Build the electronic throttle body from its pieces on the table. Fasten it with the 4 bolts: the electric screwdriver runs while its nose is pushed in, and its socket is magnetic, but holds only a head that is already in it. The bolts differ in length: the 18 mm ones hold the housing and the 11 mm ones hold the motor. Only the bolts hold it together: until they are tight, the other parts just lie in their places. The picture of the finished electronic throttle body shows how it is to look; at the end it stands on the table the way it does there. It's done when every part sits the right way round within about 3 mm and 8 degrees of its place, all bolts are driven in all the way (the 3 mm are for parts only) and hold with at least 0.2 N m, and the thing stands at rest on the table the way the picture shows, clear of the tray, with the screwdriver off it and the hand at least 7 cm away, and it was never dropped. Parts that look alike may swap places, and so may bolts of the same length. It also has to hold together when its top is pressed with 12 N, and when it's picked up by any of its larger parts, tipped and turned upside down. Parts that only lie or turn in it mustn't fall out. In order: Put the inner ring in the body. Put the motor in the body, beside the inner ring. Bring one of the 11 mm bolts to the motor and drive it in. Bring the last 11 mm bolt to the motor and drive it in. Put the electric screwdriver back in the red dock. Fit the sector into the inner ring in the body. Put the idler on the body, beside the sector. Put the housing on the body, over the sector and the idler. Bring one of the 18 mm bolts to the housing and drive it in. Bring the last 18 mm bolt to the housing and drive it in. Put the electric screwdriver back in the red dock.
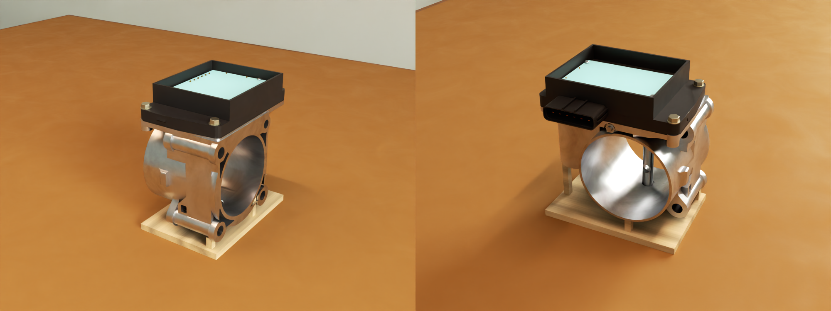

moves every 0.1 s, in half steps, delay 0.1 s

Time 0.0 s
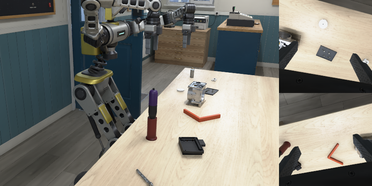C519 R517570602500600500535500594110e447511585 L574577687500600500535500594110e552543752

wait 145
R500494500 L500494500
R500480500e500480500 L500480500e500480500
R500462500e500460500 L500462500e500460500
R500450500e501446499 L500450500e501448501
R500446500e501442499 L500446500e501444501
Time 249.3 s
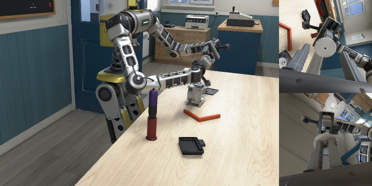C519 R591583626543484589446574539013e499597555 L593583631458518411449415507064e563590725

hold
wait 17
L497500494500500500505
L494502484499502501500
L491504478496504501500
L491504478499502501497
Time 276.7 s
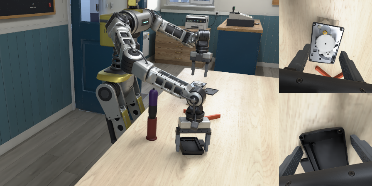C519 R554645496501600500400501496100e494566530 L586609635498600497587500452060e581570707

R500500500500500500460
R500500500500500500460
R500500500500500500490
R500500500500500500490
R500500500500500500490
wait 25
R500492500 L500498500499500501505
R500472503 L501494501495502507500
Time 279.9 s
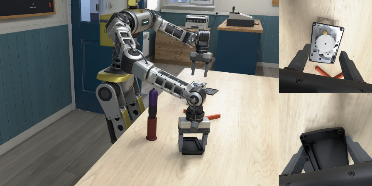C519 R554645496501600500400501496077e494566529 L586608635498600496587500452064e581570708

R504450513503498494500 L501488501489506515503
R510434537506496486500 L503484503483510520500
R515434564514492479500 L504480504477512526506
R521448586518490473500 L503476506476512530500
R526462600520488468500e444480489 L504474507473514533505
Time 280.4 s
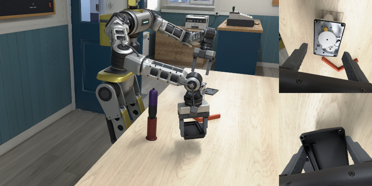C519 R557630509515598508402516491077e481560525 L586604636477595481582509443073e580570714

R526466606520488466500 L505472506470514533500
R526464606520488466500 L505472506470512533506
R526462606519488464500 L505470506472512531500
R526462606519488464500 L505470506470512530505
R523462606517488463500 L505468506467512530500
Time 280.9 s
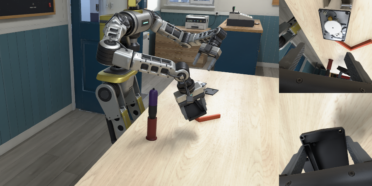C519 R564620538544586528414548486077e470557524 L588596638447576462570514430089e579573717

R525462605517488463500 L507468507467510530506
R523460603517490463500 L508468506467510530500
R523460600516490461500 L507468507467508530506
R522460602515492462500 L508468509466508528500e497502494
R523460603515492462500 L507468507468506527504
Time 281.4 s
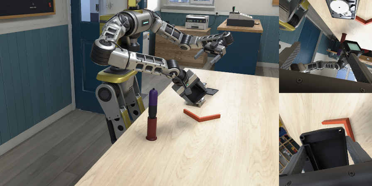C519 R570609566566560544437577489077e466558525 L590587640426543448560508421101e577575716

R523460603513492461500 L504470504469506525500
R522462602513494461500 L496476498472504523500
R520460603513494461500 L482486489481502515500
R519458607513494461500 L475496485490502509500
R519456604513496461500 L478500488
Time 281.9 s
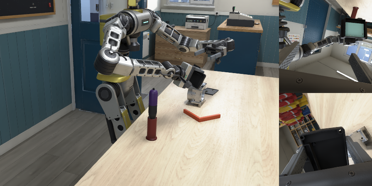C519 R576598594579527554470595496077e470572530 L587581639419518444557500418105e575579714

R519458599513498461500 L486500491499500501505
R519456596510500461500
R517458593509500462500 L499500499500500500497
R513464583510500467500
R509472567508500474500
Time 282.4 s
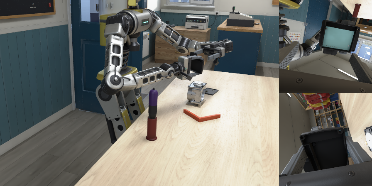C519 R581587620582492556505600507077e474598552 L585581638419517444557500418107e575580714

R506480546505500482500
R503488527503500489500
R499496511
R500500503
hold
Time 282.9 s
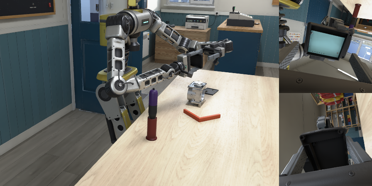C519 R582584627581483555514598510077e477603558 L585581638419517444557500418107e575580714

hold
R500500500
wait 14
L490504492
L480506483500502500500
L469508477
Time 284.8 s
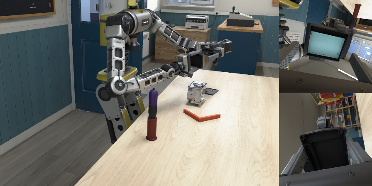C519 R582584627581483556514599509077e477603558 L583582636418517445556500417107e574581713

L464508476499502501500
L473506482
L484504488
L492502494
hold
